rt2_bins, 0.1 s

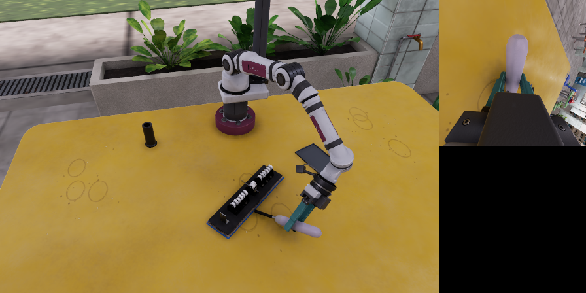R 570 46 48, 29 -59 -75, 27 -70 66, 29. Camera 1053 -237 860, -73 11 -68, 18 98 -2

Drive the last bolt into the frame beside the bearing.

0 129 129 129 128 128 128 255
